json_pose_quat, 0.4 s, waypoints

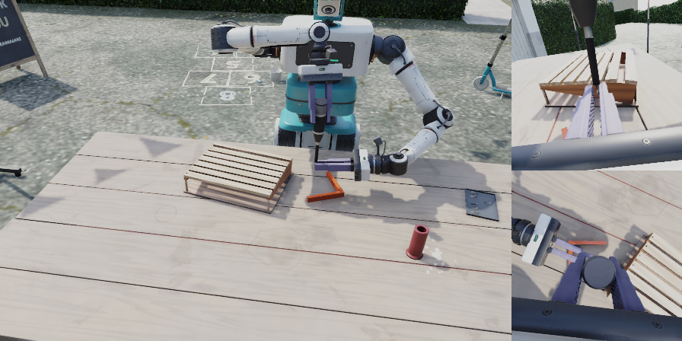R 439 2 277, 33 10 -94, 26 -96 -1, 36. L 436 10 100, 1 -99 -12, -100 -1 0, 9. Base. Camera 1634 -20 875, -82 -13 -56, -15 99 0
{"right": {"position": [0.439, 0.002, 0.277], "rotation": [0.026, -0.976, -0.130, -0.173], "gripper": 0.036}, "left": {"position": [0.436, 0.010, 0.100], "rotation": [0.468, 0.529, -0.527, 0.472], "gripper": 0.009}, "base": [0.000, 0.000, 0.000]}

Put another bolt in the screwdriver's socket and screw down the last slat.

{"right": {"position": [0.439, 0.002, 0.280], "rotation": [0.023, -0.976, -0.128, -0.176], "gripper": 0.020}, "left": {"position": [0.435, 0.013, 0.101], "rotation": [0.470, 0.532, -0.525, 0.470], "gripper": 0.010}}
